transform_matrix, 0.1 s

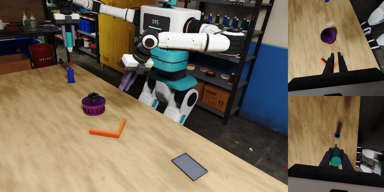R 502 -337 1021, 0 1 -100, -99 16 0, 35. L 494 180 941, 13 -42 -90, -98 11 -19, 15. Base. Camera 1010 854 1337, -61 -64 -46, -74 67 6
right matrix: -0.160 -0.987 0.001 0.502 -0.987 0.160 0.008 -0.337 -0.008 0.001 -1.000 1.021; gripper: 0.035
left matrix: -0.177 -0.976 0.128 0.494 -0.900 0.108 -0.422 0.180 0.397 -0.190 -0.898 0.941; gripper: 0.015
base: 0.000 0.000 0.000

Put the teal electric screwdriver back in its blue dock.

right matrix: -0.211 -0.977 -0.007 0.495 -0.977 0.211 0.005 -0.375 -0.003 0.008 -1.000 1.004; gripper: 0.025
left matrix: -0.177 -0.976 0.128 0.494 -0.901 0.108 -0.421 0.180 0.397 -0.190 -0.898 0.940
